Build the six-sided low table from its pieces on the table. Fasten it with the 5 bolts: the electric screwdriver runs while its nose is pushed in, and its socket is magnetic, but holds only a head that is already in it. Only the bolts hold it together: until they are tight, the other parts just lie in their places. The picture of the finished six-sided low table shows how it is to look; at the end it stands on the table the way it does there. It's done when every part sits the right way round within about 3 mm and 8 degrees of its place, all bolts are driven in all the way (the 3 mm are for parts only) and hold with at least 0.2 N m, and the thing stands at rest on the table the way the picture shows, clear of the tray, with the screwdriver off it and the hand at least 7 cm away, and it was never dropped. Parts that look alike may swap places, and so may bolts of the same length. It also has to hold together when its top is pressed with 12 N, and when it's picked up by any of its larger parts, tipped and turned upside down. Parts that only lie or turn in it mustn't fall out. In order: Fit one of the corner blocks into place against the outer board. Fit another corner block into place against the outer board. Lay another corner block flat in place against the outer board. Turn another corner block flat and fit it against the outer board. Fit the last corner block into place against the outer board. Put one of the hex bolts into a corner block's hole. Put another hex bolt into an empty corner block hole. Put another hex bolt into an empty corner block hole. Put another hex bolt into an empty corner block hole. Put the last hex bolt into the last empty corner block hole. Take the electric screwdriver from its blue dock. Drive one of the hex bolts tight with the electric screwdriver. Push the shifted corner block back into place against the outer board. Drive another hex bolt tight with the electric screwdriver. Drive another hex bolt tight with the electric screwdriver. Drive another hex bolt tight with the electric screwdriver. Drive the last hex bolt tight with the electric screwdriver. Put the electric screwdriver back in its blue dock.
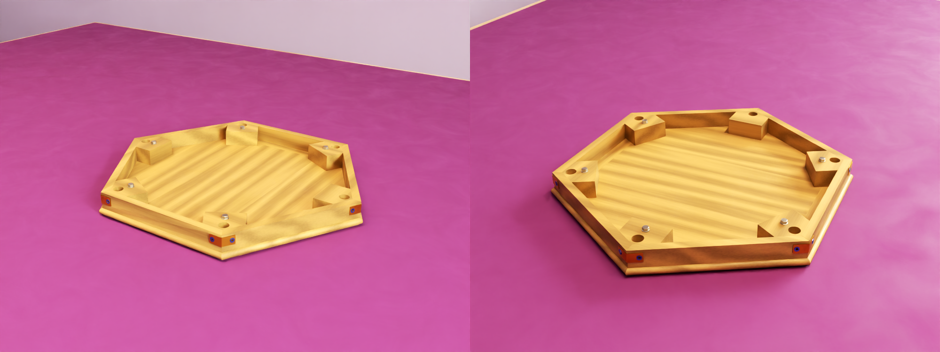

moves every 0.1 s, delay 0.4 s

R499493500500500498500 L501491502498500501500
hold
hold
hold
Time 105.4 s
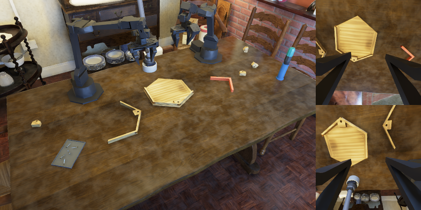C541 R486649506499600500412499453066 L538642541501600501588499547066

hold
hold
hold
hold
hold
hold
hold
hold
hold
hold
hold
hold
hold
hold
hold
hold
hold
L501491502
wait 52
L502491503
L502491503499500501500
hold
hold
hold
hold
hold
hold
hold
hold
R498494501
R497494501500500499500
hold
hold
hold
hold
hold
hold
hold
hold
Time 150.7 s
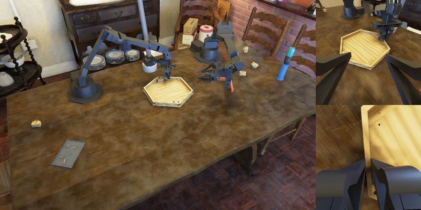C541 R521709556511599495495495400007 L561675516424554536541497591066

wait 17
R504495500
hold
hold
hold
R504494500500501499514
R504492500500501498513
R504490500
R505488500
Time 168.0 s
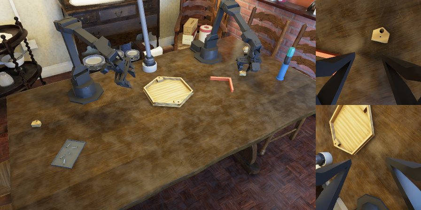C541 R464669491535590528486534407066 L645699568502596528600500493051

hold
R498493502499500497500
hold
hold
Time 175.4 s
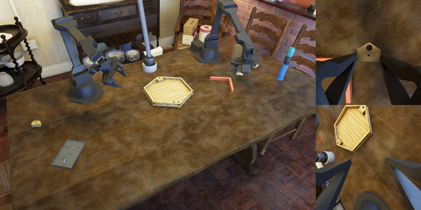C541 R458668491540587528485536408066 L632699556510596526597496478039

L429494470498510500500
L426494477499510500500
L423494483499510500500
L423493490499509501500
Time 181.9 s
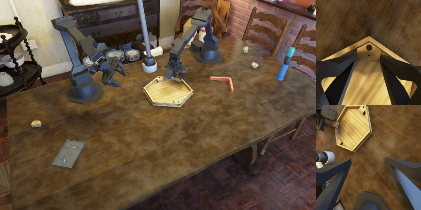C541 R458668491541587528485536408066 L536703548519596520579497439039

L498500501
L498501501499500501500
hold
hold
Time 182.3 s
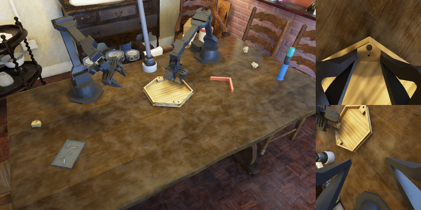C541 R458668491541587528485536408066 L537707548519596519579497439039

hold
hold
hold
hold
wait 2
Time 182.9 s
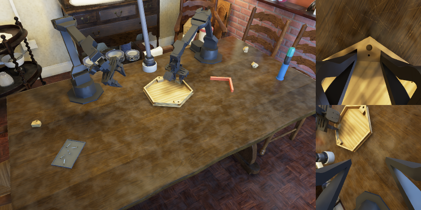C541 R458668491541587528485536408066 L537708549519596519579497439039

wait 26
R501494500
hold
hold
hold
hold
hold
hold
hold
hold
hold
hold
hold
hold
hold
hold
L498498500500500500514
L498496500499500501508
L497494499
L497493499
hold
hold
hold
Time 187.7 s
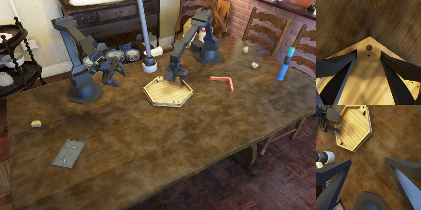C541 R458668491541587528485536408066 L537708549519596519579497439047

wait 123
L497491498498500502500
L496483496497500502500
R502495500 L494472495496500503500
L494463494495500504500
L494455494495499504500
L501451493495496504500
L510452490496491504500
L528460485498482504500
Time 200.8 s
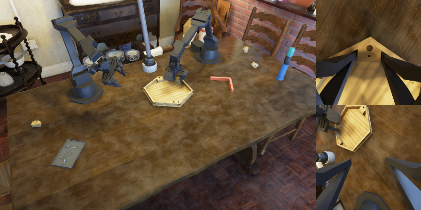C541 R457667491541587528485536408066 L537707549519596520579497439047

L544468480499472504500
L557473477500466504500
L565477479501462504500
L568480482501461504500
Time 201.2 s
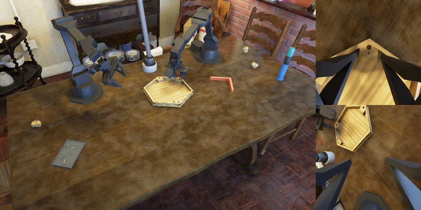C541 R457667491541587528485536408066 L538700548518596521582497442047

L568482485501461504500
L567483489501461504500
L566483492501461504500
L565483495501461504500
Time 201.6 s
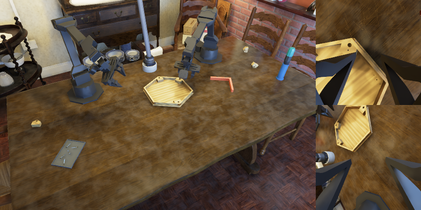C541 R457667491541587528485536408066 L554697542508595529596500473047

L564484496500461504500
L564485499500461504500
L563485501500461504500
L562485504501460504500
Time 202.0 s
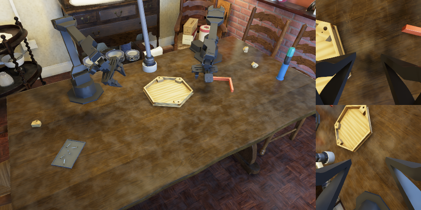C541 R457667491541587528485536408066 L574697539493594534599502515047

L561485506501460504500
L560485509501461503500
L559485511501461503500
L557485513502461503500
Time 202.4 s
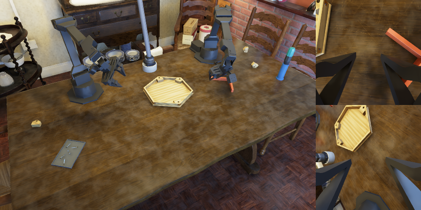C541 R457667491541587528485536408066 L596697540474591532582503557047

L555485514502461504500
L553486517502461504500
L552486520501461504500
L551486523501461504500
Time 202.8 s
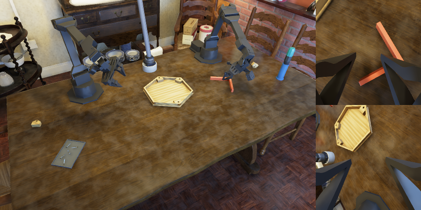C541 R457667491541587528485536408066 L611697543461588526556501583047

L549485525501461504500
L549484527502461505500
L549484528502461505500
L547484529502461506500
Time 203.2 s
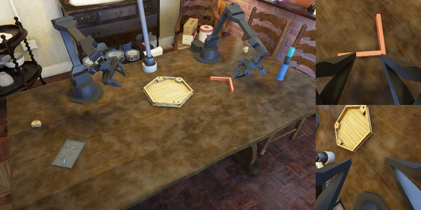C541 R458667491541587528485536408066 L627697548448585513518496598047

L545484530502461506500
L542485532502461506500
L541486535502461506500
L540488537502462506500
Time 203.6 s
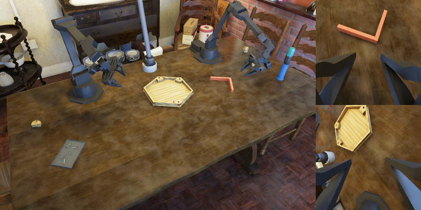C541 R458667491541587528485536408066 L641696557441580495478490597047

L540488538502462506504
L538490539501462507500
L537490541501462507500
L534492542501461508500
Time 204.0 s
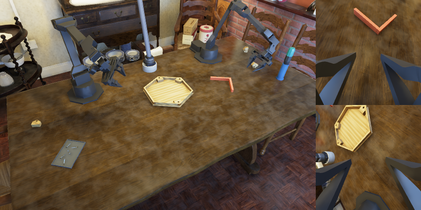C541 R458667491541587528485536408066 L654696567439576475443481580047

L531493542501462508500
L528493542501462509500
L526493543501463509500
L523496542501465509500
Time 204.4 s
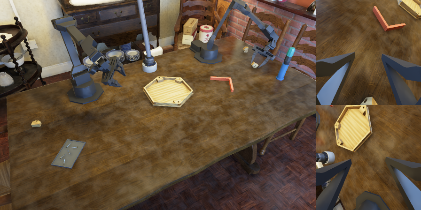C541 R458667491541587528485536408066 L665696579445571455419470551051

L519500539500469509500
L514506529499477507500
L508510519499485504500
L504511509
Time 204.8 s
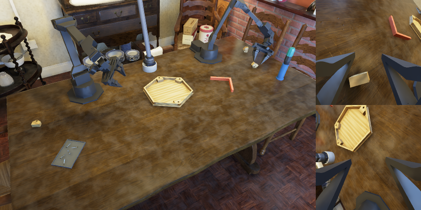C541 R458667491541587528485536408066 L673698594459565436411456512051

L501508504
hold
hold
hold
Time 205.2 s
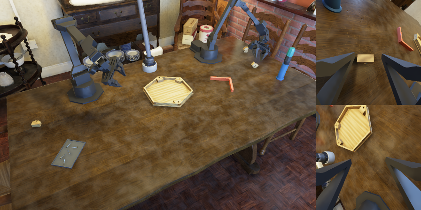C541 R458667491541587528485536408066 L676700601468563429413451495051

hold
hold
hold
hold
hold
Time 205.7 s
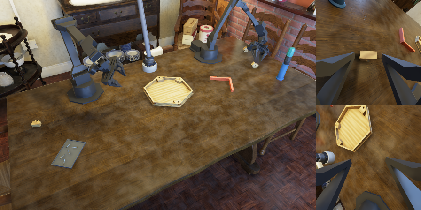C541 R458667491541587528485536408066 L676701601469563429413450494051

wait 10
L501500500
L498504497
L495509494
L493512491
L492512489
L493509491
hold
hold
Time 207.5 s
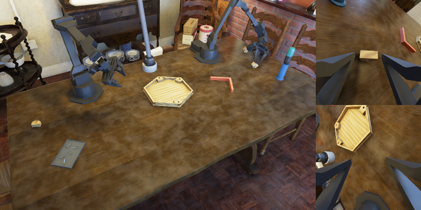C541 R458667491541587528485536408066 L675704600469563429413451493051

hold
hold
L500499498499500501480
hold
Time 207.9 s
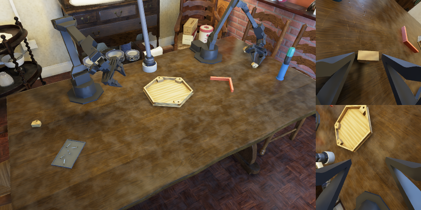C541 R458667491541587528485536408066 L674706599469563429413450493051

hold
hold
hold
L501498499
hold
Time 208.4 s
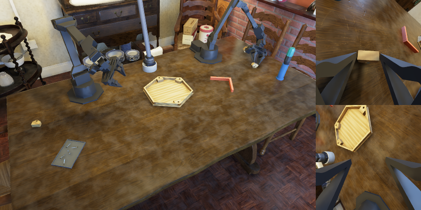C541 R458667491541587528485536408066 L673706599469563429414450493039

L501498499500500500490
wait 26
L503489499500500498500
L505476499500501497500
L504464494501505496500
L501454487503511494500
L494459476505520495500
L487472466508528497500
L482481460510533497500
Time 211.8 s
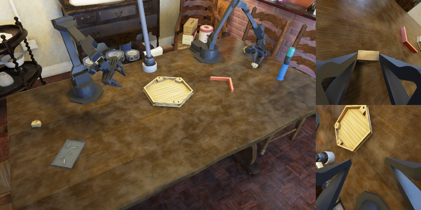C541 R458667491541587528485536408066 L673704598467562429415448494039

L479485457511535496500
L477489456512535496500
L475492456514535495500
L474495456515535494500
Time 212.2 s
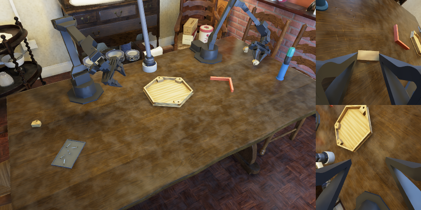C541 R458667491541587528485536408066 L670697592455567440414449507039

L473496456515535492500
L472498455515534491500
L471499454515533489500
L470500453515533488500
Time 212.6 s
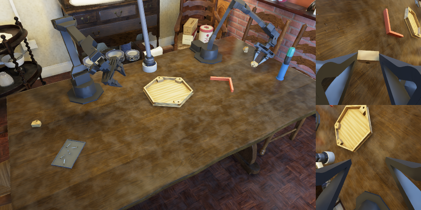C541 R458667491541587528485536408066 L663694580441575469420449531039

L469501452515533486500
L465501451514532484500
L461500451513531482500
L457498451511531480500
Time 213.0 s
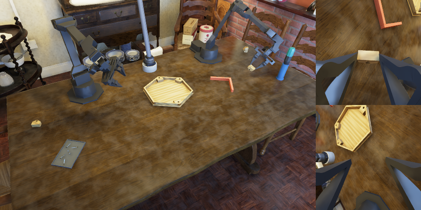C541 R458667491541587528485536408066 L655695567443582504430449549039

L454496451509530479500
L450494452506529479500
L447492453504527479500
L443491456502526479500
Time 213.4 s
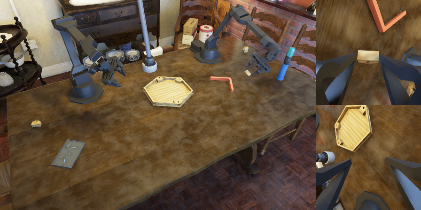C541 R458667491541587528485536408066 L644696553463587533441450563039

L441490460501524479500
L438490464499523479500
L435490467497522480500
L432491470495521481500
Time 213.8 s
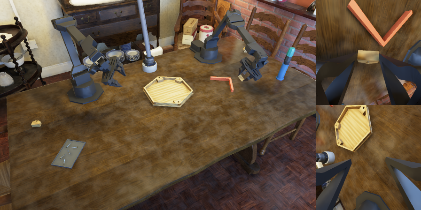C541 R458667491541587528485536408066 L627696538498588547453457577039

L430492473494521482500
L430493477493520482500
L431494480492519483500
L430494483490519484500
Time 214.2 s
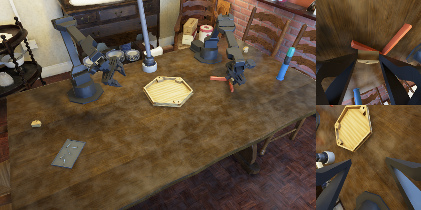C541 R458667491541587528485536408066 L611694529524586545463465586039

L429494487490518485500
L427494491489518486500
L425494495488518487500
L425494499487518488500
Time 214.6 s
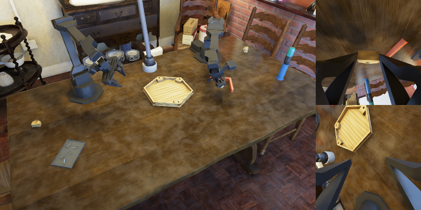C541 R458667491541587528485536408066 L591694522548582532477476594039

L426494502487518489500
L434498504488516491500
L444504505489514493500
L460510504492510496500
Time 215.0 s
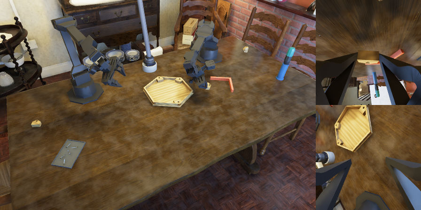C541 R458667491541587528485536408066 L569694520564576514493488599039

L476513502495506498500
L488511500
hold
hold
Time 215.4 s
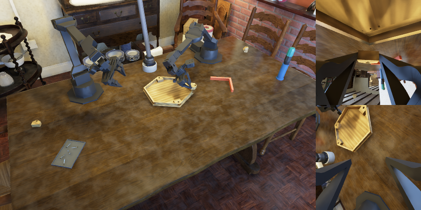C541 R458667491541587528485536408066 L550696522572569495508499600039

hold
hold
hold
hold
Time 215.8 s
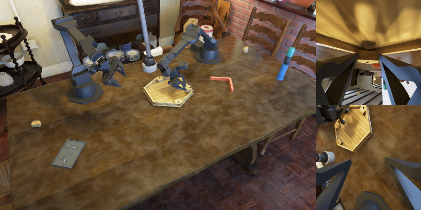C541 R458667491541587528485536408066 L546700523573568491512500599039

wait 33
L500499498
L501504497
L502507497
L504508497
L505505497498500500500
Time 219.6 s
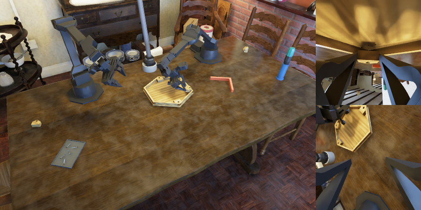C541 R458667491541587528485536408066 L546701523573568491512500599039

hold
L503501497
L502501497
L502501497499500500500
